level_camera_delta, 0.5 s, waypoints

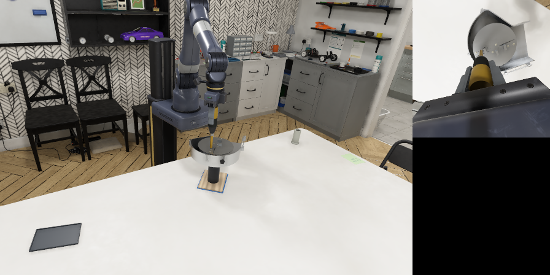R 50 443 1006, 0 100 0, 34 0 94, 36. Base. Camera 776, 2 46 89, 100 -5 0

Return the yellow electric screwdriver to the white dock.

R557473548500501500464 B500501500
